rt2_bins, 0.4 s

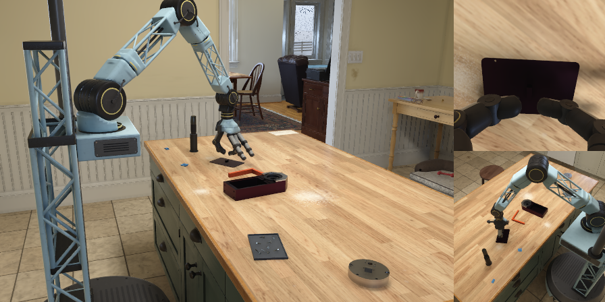R 646 335 804, 0 0 -100, 55 -84 0, 18, tips 0 -22 158, 30 124 157, 0 20 160, -30 120 161. Camera -14 -1526 1362, 32 91 -26, 94 -33 0

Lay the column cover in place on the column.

0 129 128 109 128 128 128 225 128 128 128 128 128 128 128 128 128 128 128 128
